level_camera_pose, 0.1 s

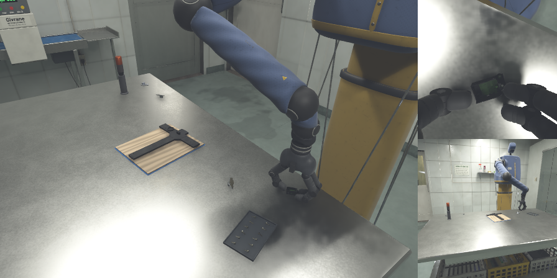R 278 659 695, 1 100 1, 80 0 -60, 37, tips 0 -31 158, 15 29 160, -15 29 160. Base. Camera 669, 0 54 84, 100 0 0
R570665424501600501580500440037t500500500i500500500m500500500 B500500500

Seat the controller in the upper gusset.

R570666424501600501580500440038
